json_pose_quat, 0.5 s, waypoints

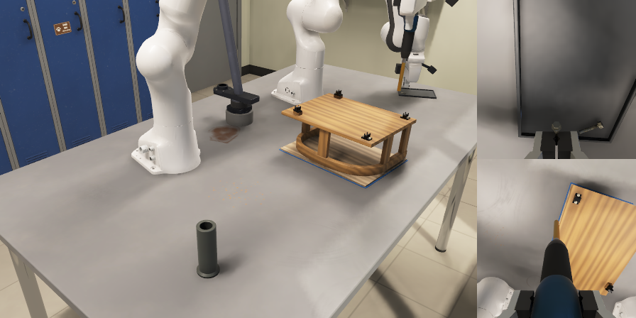R 507 138 389, 2 0 -100, 18 -98 0, 34. L 334 705 36, -1 -2 -100, 54 -84 1, 2. Camera 939 -1093 620, -58 67 -47, 76 65 0
{"right": {"position": [0.507, 0.138, 0.389], "rotation": [0.001, 0.996, 0.092, 0.012], "gripper": 0.034}, "left": {"position": [0.334, 0.705, 0.036], "rotation": [0.008, 0.959, 0.282, -0.005], "gripper": 0.002}}

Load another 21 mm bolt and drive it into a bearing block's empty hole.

{"right": {"position": [0.507, 0.138, 0.390], "rotation": [0.000, 0.995, 0.094, 0.010], "gripper": 0.000}, "left": {"position": [0.364, 0.616, 0.068], "rotation": [0.084, 0.818, 0.561, -0.098], "gripper": 0.000}}
